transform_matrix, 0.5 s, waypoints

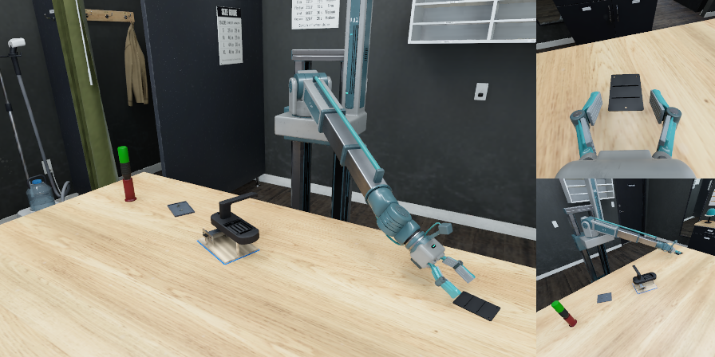R 693 743 799, 24 85 -48, 96 -27 0, 76. Base. Camera 1584 741 1378, -79 -50 -35, -53 85 -2
matrix: 0.127 0.962 0.240 0.693 0.458 -0.272 0.847 0.743 0.880 0.003 -0.475 0.799; gripper: 0.076
base: 0.000 0.000 0.000

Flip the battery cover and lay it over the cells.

matrix: 0.130 0.962 0.238 0.692 0.451 -0.272 0.850 0.743 0.883 -0.003 -0.469 0.775; gripper: 0.072
